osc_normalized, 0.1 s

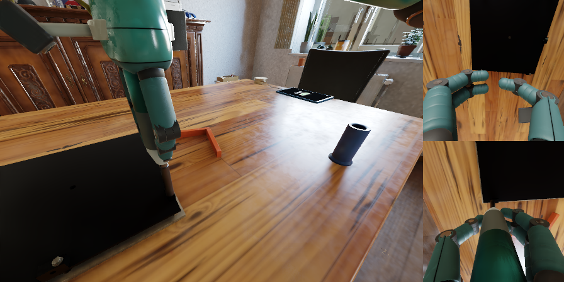R 364 51 895, 3 1 -100, 89 46 3, 23, tips 0 -22 145, 12 19 146, -12 18 146. L 419 332 997, 0 -1 -100, -87 -49 0, 14, tips 0 16 130, 12 -15 131, -12 -15 130. Base. Camera 193 -6 1003, 84 -6 -54, -7 -100 0

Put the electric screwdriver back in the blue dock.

[0.000, 0.000, 0.000, 0.000, 0.000, 0.000, 0.87, 0.000, 0.000, 0.000, 0.000, 0.000, 0.000, 0.000, 0.000, 0.000, 0.000, 0.000, 0.000, 0.000, 0.000, 0.000, 0.77, 0.000, 0.000, 0.000, 0.000, 0.000, 0.000, 0.000, 0.000, 0.000, 0.000, 0.000, 0.000]
